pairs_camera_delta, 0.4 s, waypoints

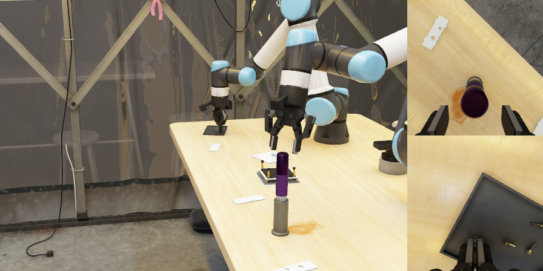R 73 -35 2454, 1 96 28, -35 -26 90, 1. L 212 22 1430, -15 99 4, -82 -15 56, 56. Camera 656, -1 -96 -27

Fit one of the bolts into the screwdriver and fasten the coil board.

R: position x=+0 y=+0 z=+0 grip=-1 | L: position x=-6 y=+45 z=+1 rotation rx=+0.0 ry=+0.0 rz=+0.1 grip=+1
